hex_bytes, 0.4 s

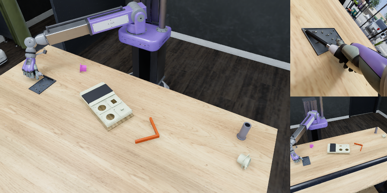R -730 1020 1190, -1 100 1, -10 0 -99, 0, tips 63 97 78, 21 44 86, 5 35 81, -11 34 77, -28 38 73. Base. Camera 1021, 1 71 71, 100 -1 0

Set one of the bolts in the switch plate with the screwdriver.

80B80D8377E886D802FFF8008008007FF7F27F8800800800800800800800800800800800800
